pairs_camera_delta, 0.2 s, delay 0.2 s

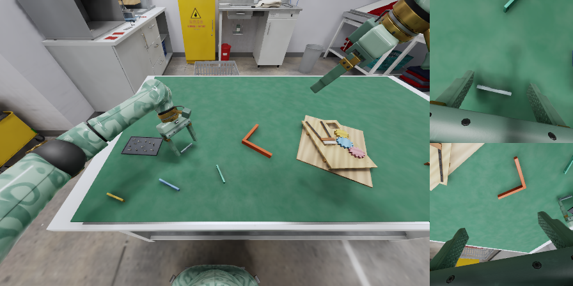R 292 -165 369, -27 34 90, -77 49 -42, 110. L -112 9 562, 34 79 51, -62 60 -50, 84. Base. Head 0 50. Camera 478, 0 -65 -76

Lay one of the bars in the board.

R: position x=+0 y=+0 z=+0 rotation rx=+0.0 ry=-0.1 rz=-0.1 | L: position x=-9 y=-7 z=+10 rotation rx=-3.0 ry=+3.2 rz=-2.1
